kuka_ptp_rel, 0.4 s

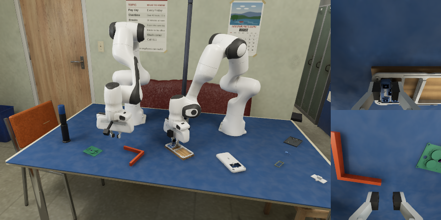R joints 23 7 -16 148 5 25 7, 499 -309 119, -1 0 -100, -6 -100 0, 21. L joints 29 25 19 142 -31 16 32, 335 -4 30, 0 0 -100, 69 73 0, 16. Camera 1489 128 681, -92 -16 -36, -18 98 2

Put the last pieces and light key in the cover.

L: GRIP(30.6)
